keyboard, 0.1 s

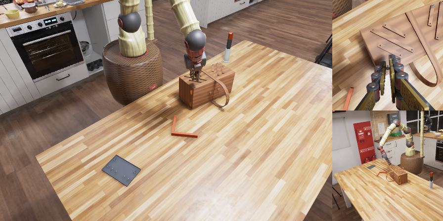R 132 613 933, 9 89 44, 98 -16 13, 6. Base. Camera 1587, -2 67 74, 100 2 0

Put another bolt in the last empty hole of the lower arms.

> d15 r1 w18 k5 q2 x6
